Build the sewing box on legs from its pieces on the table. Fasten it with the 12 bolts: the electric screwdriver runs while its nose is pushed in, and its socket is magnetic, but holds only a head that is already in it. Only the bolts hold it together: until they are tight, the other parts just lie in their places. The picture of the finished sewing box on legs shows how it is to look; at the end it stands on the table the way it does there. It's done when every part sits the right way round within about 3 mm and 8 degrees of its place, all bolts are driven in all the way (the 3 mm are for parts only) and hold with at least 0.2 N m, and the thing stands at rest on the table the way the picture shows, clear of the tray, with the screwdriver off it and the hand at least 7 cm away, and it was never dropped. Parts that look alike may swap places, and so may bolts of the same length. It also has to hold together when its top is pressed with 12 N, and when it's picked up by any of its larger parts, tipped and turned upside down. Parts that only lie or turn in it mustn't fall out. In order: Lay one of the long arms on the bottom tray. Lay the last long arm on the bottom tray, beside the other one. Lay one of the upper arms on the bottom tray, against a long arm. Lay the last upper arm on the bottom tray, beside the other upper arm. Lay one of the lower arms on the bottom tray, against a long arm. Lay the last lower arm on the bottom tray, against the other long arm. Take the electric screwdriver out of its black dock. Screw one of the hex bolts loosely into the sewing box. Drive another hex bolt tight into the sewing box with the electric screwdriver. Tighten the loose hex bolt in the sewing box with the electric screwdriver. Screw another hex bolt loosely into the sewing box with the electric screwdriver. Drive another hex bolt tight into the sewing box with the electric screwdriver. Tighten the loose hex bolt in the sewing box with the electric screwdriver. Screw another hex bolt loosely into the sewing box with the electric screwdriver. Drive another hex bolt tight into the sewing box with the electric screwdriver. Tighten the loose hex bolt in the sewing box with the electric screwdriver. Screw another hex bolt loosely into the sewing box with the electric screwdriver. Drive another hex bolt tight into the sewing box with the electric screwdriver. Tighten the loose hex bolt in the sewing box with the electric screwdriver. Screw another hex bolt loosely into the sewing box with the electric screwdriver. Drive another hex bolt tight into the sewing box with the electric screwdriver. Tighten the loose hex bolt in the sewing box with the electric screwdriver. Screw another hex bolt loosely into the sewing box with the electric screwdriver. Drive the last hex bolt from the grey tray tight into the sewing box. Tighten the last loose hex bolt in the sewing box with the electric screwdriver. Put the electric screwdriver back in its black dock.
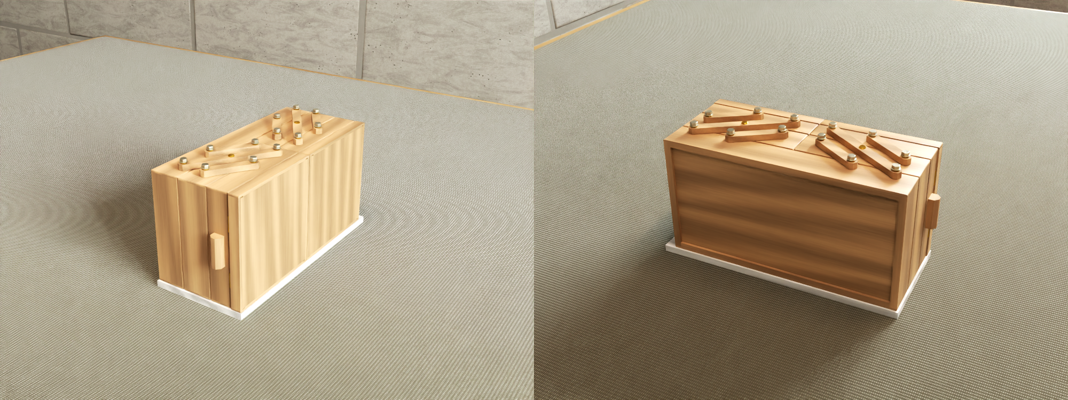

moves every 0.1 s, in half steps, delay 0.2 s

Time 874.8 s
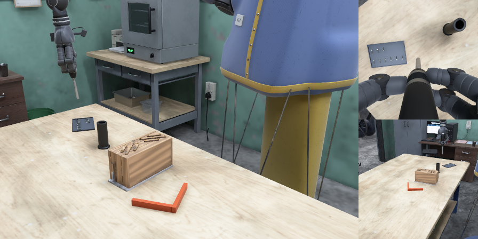C522 R392580583507600500511499401016t500476658i515518660m485512660e432460677

R481574540500498508500
R496586518500498508500
R506590506500498508500e480578514
R510584500500498508500
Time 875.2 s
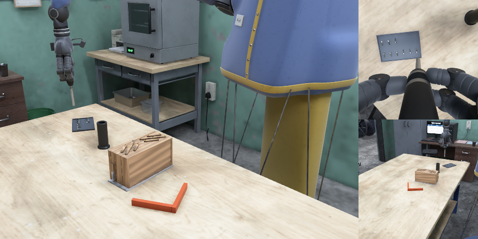C522 R386596593503600500512499401016t500476658i515518660m485512660e431469683

R510568500500500506500
R508546498500500504500
R508524496i500486493
hold
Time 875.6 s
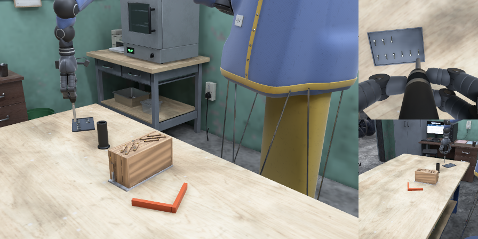C522 R387612593499600500512500401016t500476658i515518660m485512660e428480684

R504496498
hold
R502496500
hold
hold
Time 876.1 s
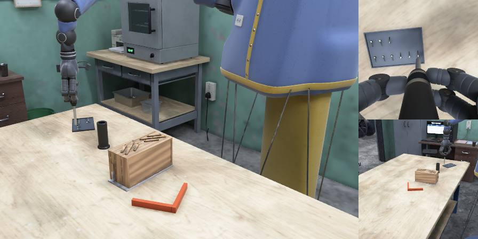C522 R388613593499600500513500401016t500476658i515518660m485512660e428481684

hold
hold
hold
hold
hold
hold
hold
hold
hold
hold
hold
hold
hold
hold
hold
hold
hold
hold
hold
hold
hold
hold
hold
hold
hold
hold
hold
hold
hold
hold
hold
Rm500494497
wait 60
R506502500
R512512500
R514516500
R508512500
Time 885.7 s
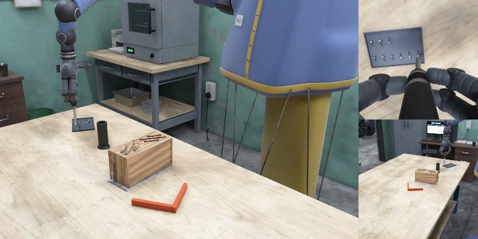C522 R388614593499600500513500401016t500476658i515518660m485512660e427482684

R504506500
R502504500
R504500500500504500500
R506498500500510500500
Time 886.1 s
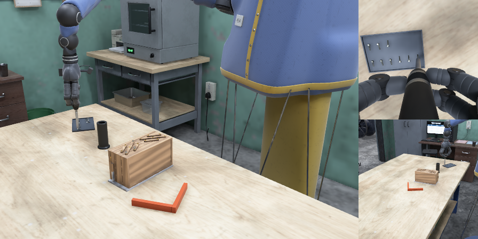C522 R389618594499600500513500401016t500476658i515518660m485512660e427484684

R510498502500520502500e500506504
R512498506500530500500
R514498506500534500500
R514498506500534500500
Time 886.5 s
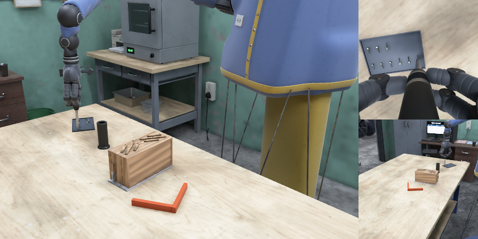C522 R391618594498600500498500400016t500476658i515518660m485512659e427484685

R514498506500536500500e502510510
R514498506500536500500
R516498506500536500500
R516496506498536498500i500486492
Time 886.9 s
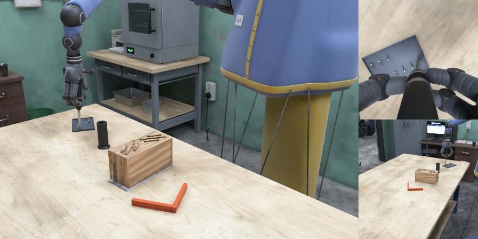C522 R393618596498600500475500403016t500476658i515518660m485512659e428486688

R514496506498536498500e502510512
R514498504500536500500
R516498504500536500500
R516498506500536500500
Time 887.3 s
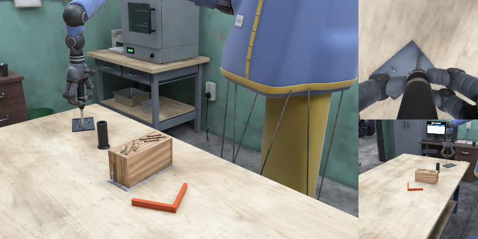C522 R396618597498600500446499416016t500476659i515518659m485512659e428488691

R516498508500536500500
R516498506500536500500i500486493e502508508
R514498504500536498500
R514496504500536498500
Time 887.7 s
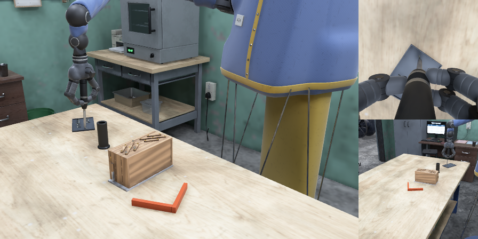C522 R398618599498600500427498431016t500476659i515518659m485512659e429489694

R516496506500536500500
R516496506500536500500
R514496506500532500500e502506508
R512498504500528500500
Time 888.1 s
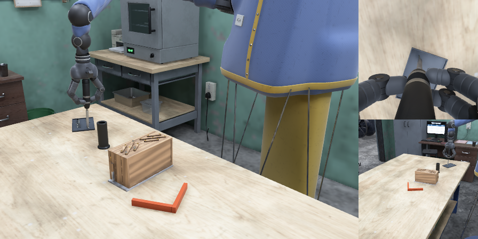C522 R401618600498600500411498454016t500476659i515518659m485512659e430491696

R514498498500520500500
R518498492500512500500
R516498492
hold
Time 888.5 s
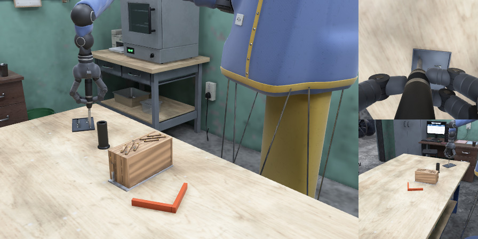C522 R404618600498600500404498472016t500476659i515518659m485512659e430492697

Rm500495498
hold
hold
hold
hold
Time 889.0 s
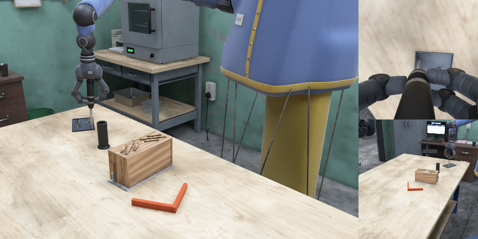C522 R404618600498600500404498472016t500476659i515518659m485512659e430492697

hold
hold
hold
hold
Rt500513493
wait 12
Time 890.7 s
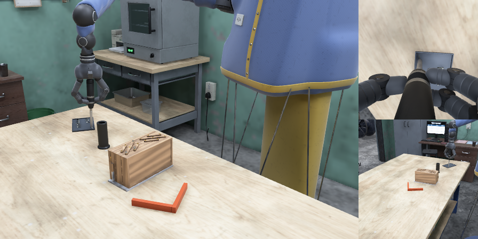C522 R404618600498600500404498472016t500476659i515518659m485512659e430492697

hold
hold
hold
hold
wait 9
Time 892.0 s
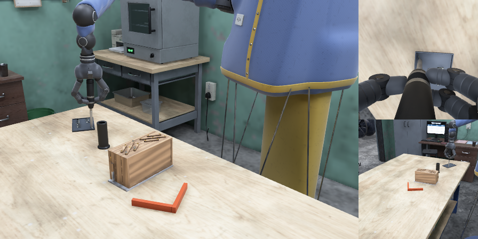C522 R404618600498600500404498472016t500476659i515518659m485512659e430492697

hold
hold
Ri500487494
hold
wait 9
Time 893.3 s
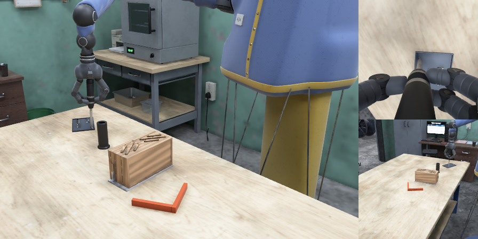C522 R404618600498600500404498472016t500476659i515518659m485512659e430492697

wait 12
Rm500496499
hold
hold
hold
hold
R506498498
R510496498
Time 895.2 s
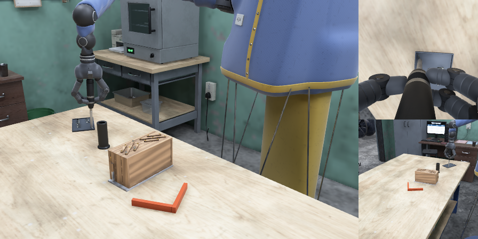C522 R405618600498600500404498472016t500476659i515518659m485512659e430492697

R510496498
R508494498t500513492
R506488498
R504482500498502498500
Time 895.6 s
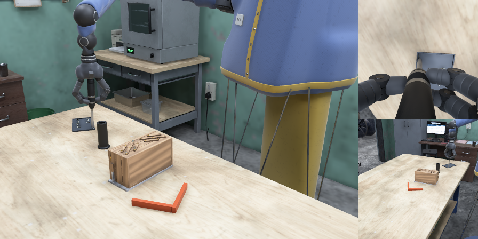C522 R406618600498600500404498472016t500476658i515518659m485512660e430492697

R498484508492504494500t500513493m500495498
R494492516484506490500
R490498526478510486500e533524570
R486500532474512484500
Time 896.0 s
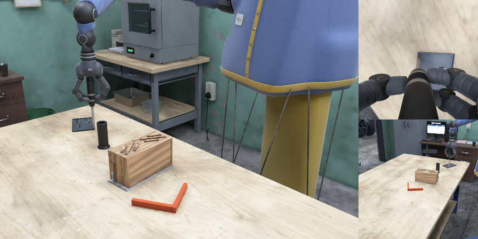C522 R405616601502600494403501475016t500477658i515519659m485512660e433493704

R484500534472514482500
R484502534472514480500
R484506532472512480500
R484508530472512480500e531532550
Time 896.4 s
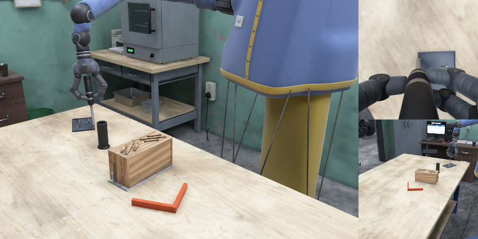C522 R401617608516595472402512484016t500477658i515519660m485512660e441500719

R486510530472512478500
R486514530474512478500
R488520530474512478500
R488518528474512476500
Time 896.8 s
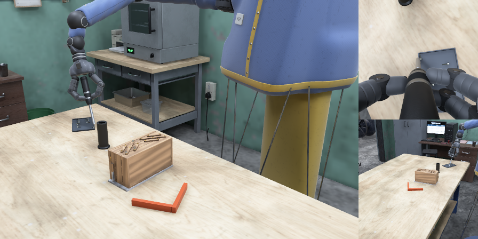C522 R398620614526585455404524488016t500477658i515519660m485512660e447506728

R488520528474510476500
R490520524474510476500
R492520522476510476500i500486493
R492522522476510476500
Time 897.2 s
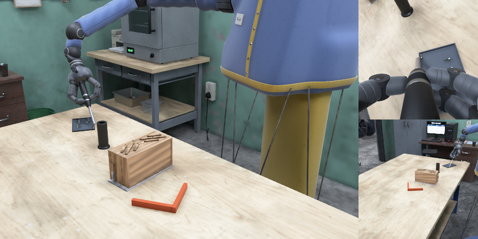C522 R396625619537569438409540490016t500477658i515519660m485512660e449514732

R492524520476508476500
R494524518480506478500
R496518512484506484500
R500512508488504488500
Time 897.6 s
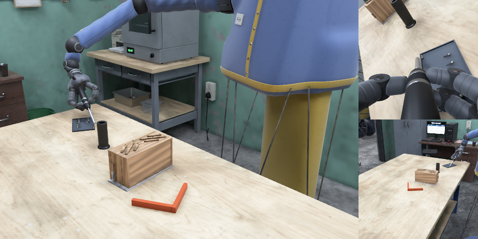C522 R393630623545549425418555487016t500477658i515519660m485512660e448523730

Rm500494497
hold
hold
hold
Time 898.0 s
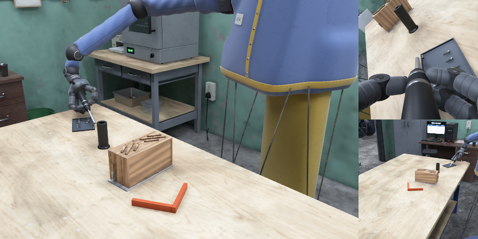C522 R393632624546544423420558485016t500477658i515519660m485512660e448527729

hold
hold
hold
hold
hold
Rt500512494
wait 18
Rm500494496
hold
hold
hold
